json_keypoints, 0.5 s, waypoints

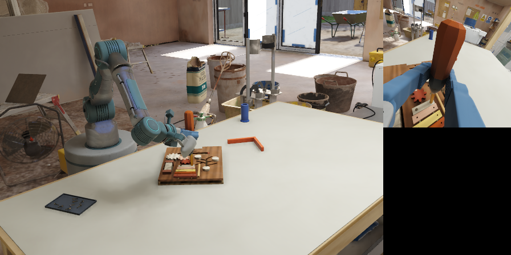R 594 80 162, -9 93 -35, 99 10 1, 33. Base. Camera 1688 -879 713, -71 62 -34, 67 74 -5
{"arm": {"points": [605.2, -32.1, 203.9, 567.3, 76.9, 161.6, 620.4, 82.4, 161.9]}, "base": [0.0, 0.0, 0.000]}

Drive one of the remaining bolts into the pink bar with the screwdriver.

{"arm": {"points": [607.5, -32.1, 207.5, 574.5, 77.1, 165.3, 613.8, 81.9, 165.5]}}
